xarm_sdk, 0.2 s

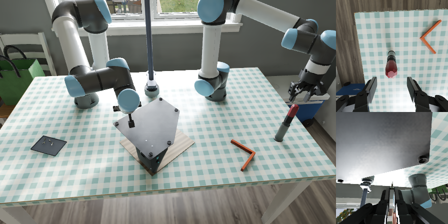R 390 -124 972, -69 -14 -71, 21 -98 0, 8. L 469 662 1040, -1 0 -100, -4 -100 0, 60. Camera 1165 -7 1638, -74 7 -67, 9 100 1
right.set_servo_cartesian([389.7, -124.5, 972.0, -179.8, 44.5, 12.0])
right.set_gripper_position(83)
left.set_servo_cartesian([468.7, 661.5, 1040.4, 179.8, 0.5, -2.0])
left.set_gripper_position(599)

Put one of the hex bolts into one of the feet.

right.set_servo_cartesian([386.1, -69.0, 977.1, -178.5, 51.2, 12.9])
right.set_gripper_position(70)
left.set_servo_cartesian([468.6, 661.6, 1040.3, 179.7, 0.4, -2.0])
